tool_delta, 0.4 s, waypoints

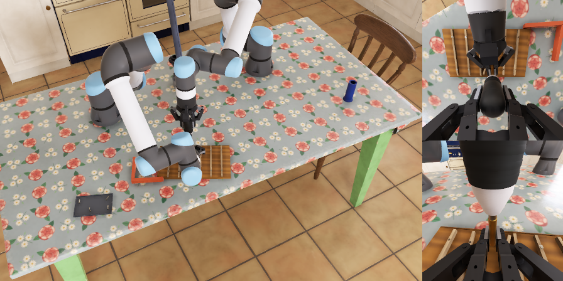R -110 1335 1205, -8 41 91, 100 0 9, 10. L -111 1199 1212, -1 100 -5, -100 -1 -1, 35. Camera 2151, -1 73 68, 100 1 0

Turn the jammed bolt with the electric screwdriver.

R499501500500500500490 L500500501500500500490
